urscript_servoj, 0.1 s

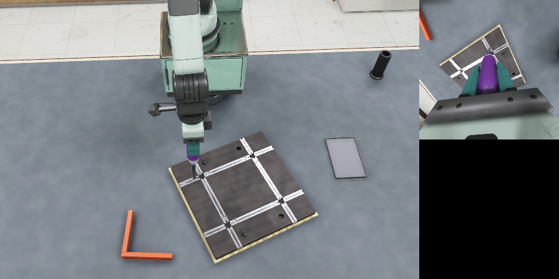R joints 8 28 7 124 -7 29 -87, 388 -41 197, 0 0 -100, -100 -4 0, 34. Camera 1001 -31 1071, -58 3 -81, 5 100 0
servoj([0.1370, 0.4804, 0.1288, 2.1682, -0.1227, 0.4981, -1.5246])
rq_move(163)

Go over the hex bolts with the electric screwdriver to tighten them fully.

servoj([0.1313, 0.4919, 0.1236, 2.1707, -0.1284, 0.4831, -1.5179])
rq_move(189)
